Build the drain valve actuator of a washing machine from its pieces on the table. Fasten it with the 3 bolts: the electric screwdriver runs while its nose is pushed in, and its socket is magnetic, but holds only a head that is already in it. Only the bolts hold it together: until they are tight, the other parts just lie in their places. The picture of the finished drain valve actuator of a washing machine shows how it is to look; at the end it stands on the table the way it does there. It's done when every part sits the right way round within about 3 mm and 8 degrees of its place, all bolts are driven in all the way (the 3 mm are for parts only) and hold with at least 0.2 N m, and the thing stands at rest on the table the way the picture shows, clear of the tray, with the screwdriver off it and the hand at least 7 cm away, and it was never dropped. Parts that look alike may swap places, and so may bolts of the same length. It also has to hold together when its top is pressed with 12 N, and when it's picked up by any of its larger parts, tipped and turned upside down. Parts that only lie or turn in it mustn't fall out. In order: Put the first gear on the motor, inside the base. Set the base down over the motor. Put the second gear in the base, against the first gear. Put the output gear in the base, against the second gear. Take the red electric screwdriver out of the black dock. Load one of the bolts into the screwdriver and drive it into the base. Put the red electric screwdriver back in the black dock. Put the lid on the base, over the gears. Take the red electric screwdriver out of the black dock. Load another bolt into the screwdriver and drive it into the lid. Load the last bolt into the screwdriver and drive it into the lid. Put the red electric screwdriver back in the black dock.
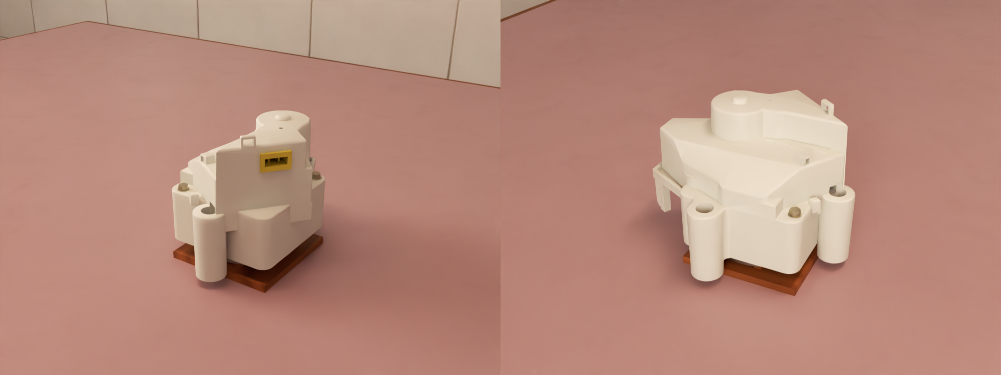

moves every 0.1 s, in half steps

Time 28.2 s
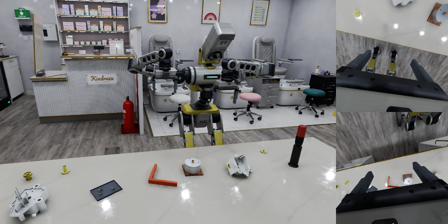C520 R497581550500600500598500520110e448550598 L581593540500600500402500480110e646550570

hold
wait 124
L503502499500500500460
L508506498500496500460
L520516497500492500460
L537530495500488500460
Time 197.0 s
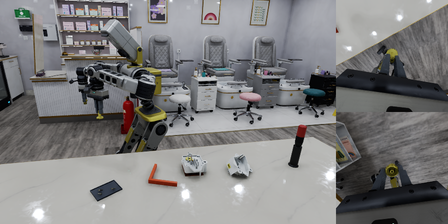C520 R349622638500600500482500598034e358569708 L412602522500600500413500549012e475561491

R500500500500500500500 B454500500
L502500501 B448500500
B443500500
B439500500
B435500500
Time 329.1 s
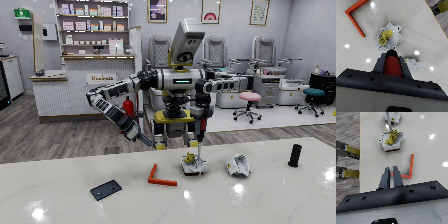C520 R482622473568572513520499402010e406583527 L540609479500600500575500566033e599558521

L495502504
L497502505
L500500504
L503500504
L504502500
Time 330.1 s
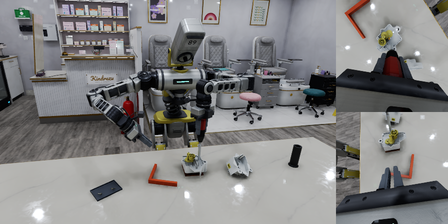C520 R482622473568572513520499402010e406583527 L540610480499600500576501565033e600559522

L500496500
L499496502498498499500
L497500501
L500502500499500502500
L500502500
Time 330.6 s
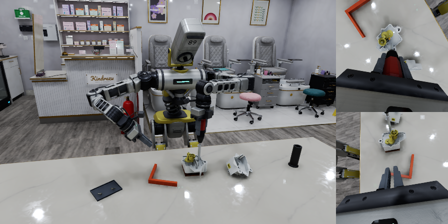C520 R482622473568572513520499402010e406583527 L540610480499600500574501568033e600559522

L500502500499500502500
L498502499
L498504499
L498504499
L500502500
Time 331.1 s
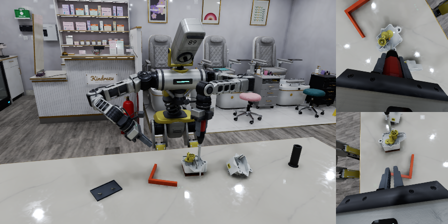C520 R482622473568572513520499402010e406583527 L540611480499600500574501568033e600560522

L500504500
L500506500500500500500
hold
L500504500501500498500
L502502501
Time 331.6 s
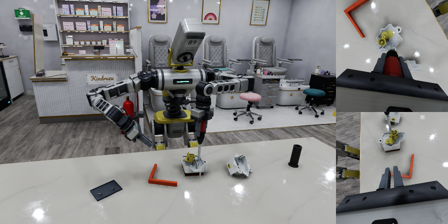C520 R482622473568572513520499402010e406583527 L540612480499600500574501568033e599560521

hold
L500498500500500500500
hold
hold
hold
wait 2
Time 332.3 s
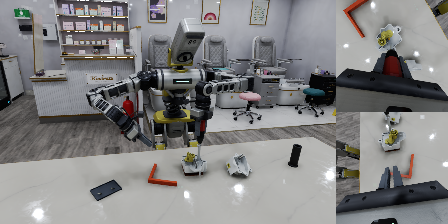C520 R482622473568572513520499402010e406583527 L540611480499600500574500568033e599559521

hold
L500500500
L500506500
L500512500
L500514500
L500512500
L500512500
